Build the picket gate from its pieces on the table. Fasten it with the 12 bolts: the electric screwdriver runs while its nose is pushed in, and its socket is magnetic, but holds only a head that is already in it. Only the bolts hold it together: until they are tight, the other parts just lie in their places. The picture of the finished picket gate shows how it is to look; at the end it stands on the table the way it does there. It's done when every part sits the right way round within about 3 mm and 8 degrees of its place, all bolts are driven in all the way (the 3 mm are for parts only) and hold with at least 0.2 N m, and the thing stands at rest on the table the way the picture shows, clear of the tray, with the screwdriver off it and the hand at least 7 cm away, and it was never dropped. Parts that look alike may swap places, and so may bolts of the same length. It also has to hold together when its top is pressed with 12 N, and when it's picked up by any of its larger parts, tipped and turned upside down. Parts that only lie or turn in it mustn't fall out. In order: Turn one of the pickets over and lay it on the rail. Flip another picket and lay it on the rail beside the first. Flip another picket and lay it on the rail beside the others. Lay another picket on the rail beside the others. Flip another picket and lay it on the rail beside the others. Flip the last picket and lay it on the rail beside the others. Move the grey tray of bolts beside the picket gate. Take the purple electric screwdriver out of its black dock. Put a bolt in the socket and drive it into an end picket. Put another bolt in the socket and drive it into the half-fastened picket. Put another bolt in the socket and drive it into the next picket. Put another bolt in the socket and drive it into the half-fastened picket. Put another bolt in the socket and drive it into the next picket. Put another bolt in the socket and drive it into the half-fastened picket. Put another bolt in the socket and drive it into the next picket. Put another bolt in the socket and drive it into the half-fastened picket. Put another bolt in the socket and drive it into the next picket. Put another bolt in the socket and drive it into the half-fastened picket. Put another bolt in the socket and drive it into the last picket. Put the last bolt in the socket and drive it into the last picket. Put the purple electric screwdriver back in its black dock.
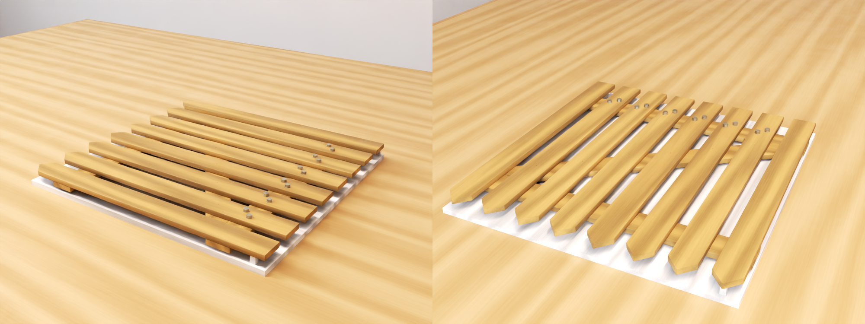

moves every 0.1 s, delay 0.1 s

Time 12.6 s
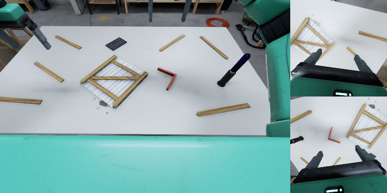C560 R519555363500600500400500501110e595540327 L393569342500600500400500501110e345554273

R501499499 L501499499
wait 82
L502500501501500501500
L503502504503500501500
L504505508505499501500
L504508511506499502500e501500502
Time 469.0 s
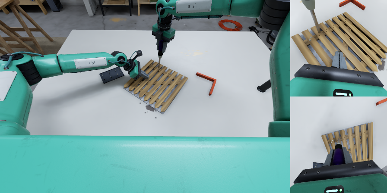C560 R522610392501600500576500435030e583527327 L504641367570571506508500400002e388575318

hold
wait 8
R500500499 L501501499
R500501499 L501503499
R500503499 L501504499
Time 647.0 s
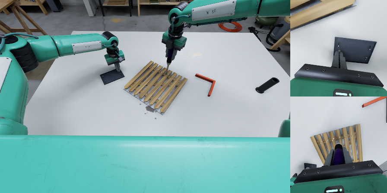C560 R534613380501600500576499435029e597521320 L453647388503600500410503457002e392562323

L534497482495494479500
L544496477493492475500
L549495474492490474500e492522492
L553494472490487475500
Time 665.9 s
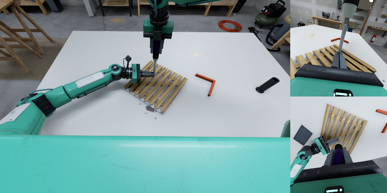C560 R512589361501600500598499481029e590508317 L512627361598516508508500400001e385610299

R500498500500536500500
R500499500500529500500e491492498
R500500499501518500500
hold
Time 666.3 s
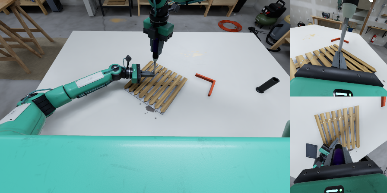C560 R512589361501600500578499437029e587504316 L512627361598516508508500400001e385610299

R500500498501501500500
hold
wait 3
R501499499
hold
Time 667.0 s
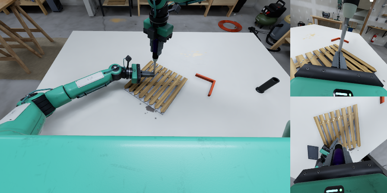C560 R512589361501600500576499435029e587503315 L512627361598517508508500400002e385610300

hold
hold
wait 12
L500499499500500500514
L500499499500500500513
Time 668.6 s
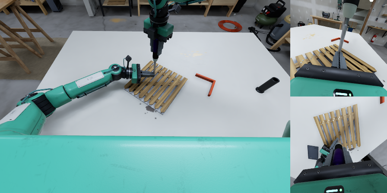C560 R512589361501600500576499435029e587503315 L513627361598517508508500400002e385610300

R500499499
hold
L499499498
L497499498
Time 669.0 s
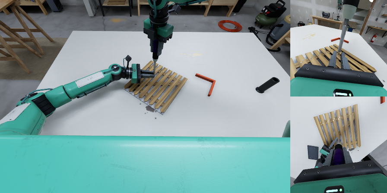C560 R512589361501600500576500435029e587503315 L512627361598517508508500400015e385609300

L493498498
L486497498500500501500
R503499500 L480497499498500504494
R509501502 L475500501496499509500
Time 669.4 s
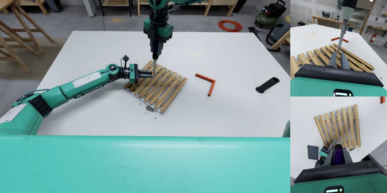C560 R512589361501600500576500435029e587503315 L508627361598518508508500400013e383609298

R518504506 L475504503493498515500
R528508510 L477508506489497522500e485442523
R537512513 L479511508487495526500
R543515515 L479512509486494528500
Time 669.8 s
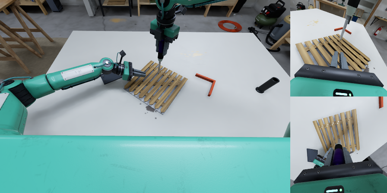C560 R520592365501600501576500435029e592505315 L498629363590542508513490401007e375592303

R544515516 L479513508485491528500
R542515515 L479511509484488526500
R537515513e523522500 L479509509483484523500e518454520
R530514510 L479508509482480520500
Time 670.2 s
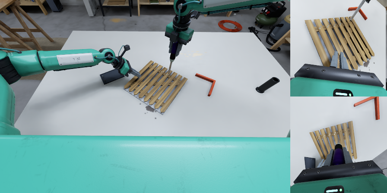C560 R538599372501600500576500435029e602511314 L489635367568573506533476409007e377567313

R521511507 L479507509482477518500
R510506504500500500500 L480507507483476517500
R503503501 L480507508486475517500
L480506508487474517500
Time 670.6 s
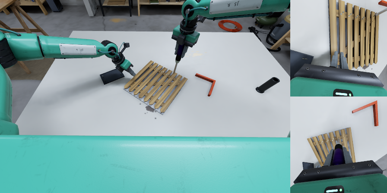C560 R545604375500600500576500435029e608517313 L480638370545589504567469433007e384553319

L481505507489472516500e525478512
L482505506490471515500
R500498498 L483505506491470513500
L485504506492469510500
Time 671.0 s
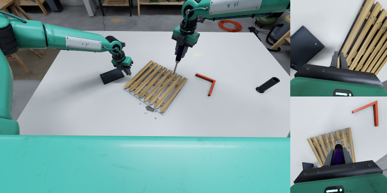C560 R545604375501600500576500435029e608517313 L472641374523597502593479471007e393544323

L485503506494468508500
L486503505495467507500e507503503
L486503506496467506500
L487504506497467506500
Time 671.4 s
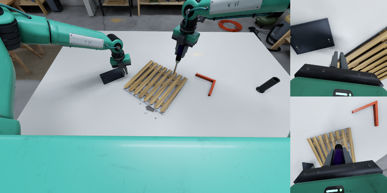C560 R545604375501600500576500435029e608517313 L466642377511599501598489519007e397540325

L488503506498469506500e505508504
L490503504498472506500
L490503503499477505500
L494501502500484503500
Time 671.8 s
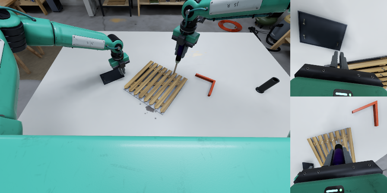C560 R545605375500600500576500435029e608517313 L461645379502600500581498558007e399543325

L496500500500490502500
hold
hold
R500498499
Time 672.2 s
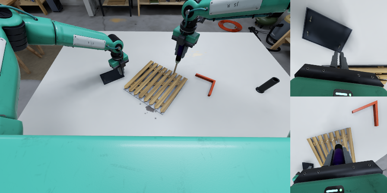C560 R545605375501600500576500435029e608517313 L460645380500600500573500568007e400543326

hold
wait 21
L500500499500500500503
R500501499 L498503501500500500503
R501505499 L497506502500500500503
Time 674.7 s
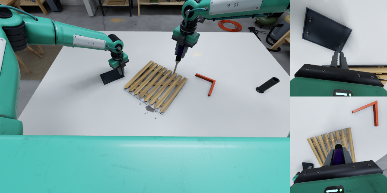C560 R545605375501600500576500435029e608517313 L460645380500600500574500568007e400543326

R501509499 L496509503500500500503
R501510499 L496510503500501500503
R501508498 L497509501500501500503
R500505498 L499506500501500500497
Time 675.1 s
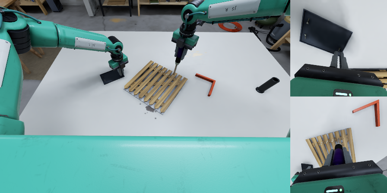C560 R546608375501600500576500435029e608519314 L458649381500600500574500567010e400545326

R500502499 L499503500
R500500499 L499500500500500500500
L497499502
L496499503
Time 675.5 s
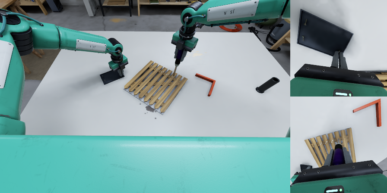C560 R546610375500600500576500435029e608520315 L458651382500600500574500567004e400547327

L495500504
L495499504
L494499503
L494499503
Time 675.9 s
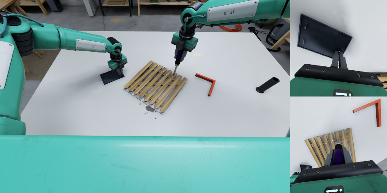C560 R546610375500600500576500435029e608520315 L456651384500600500574500567004e400548326

L495499504
L495499504
L496499503
L496499502500500500507
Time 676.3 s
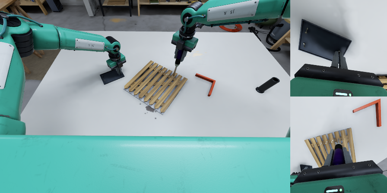C560 R546610375501600500576500435029e608520315 L454651386500600500574500567004e400548326

hold
L499499499500502500500
L500499498501507500500
L501500497501512500500
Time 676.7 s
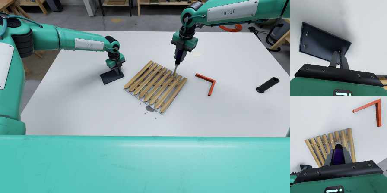C560 R546610375501600500576500435029e608520315 L453651386500600499575500567011e399549326

L501501497500512500500
L501502497500509500500
L501502498
L500501499
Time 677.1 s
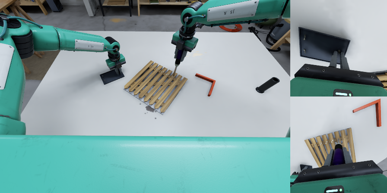C560 R546610375501600500576500435029e608520315 L453652386500600500584500554011e399550326

L500501499500500500500
hold
hold
hold
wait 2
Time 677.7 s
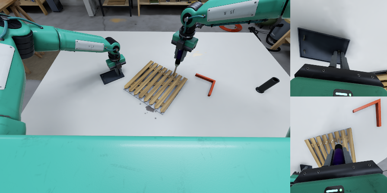C560 R546610375501600500576500435029e608520315 L453652386500600500584500554011e399550326

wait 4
R500499499 L500500499500500500496
R500500498
R500501498 L499499499500500500495
R500501498
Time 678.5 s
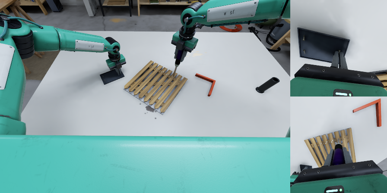C560 R546611374501600500576500435029e608520315 L454652386500600500585500553002e399550326

R500501498
R499501499
L500498499
R500499499 L500494499
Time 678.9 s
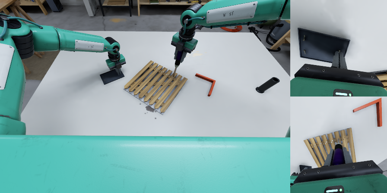C560 R546612374501600500576500435029e608521315 L453652386500600500585500553002e399550326

L500488499
L500483499
L499483499
L499490499
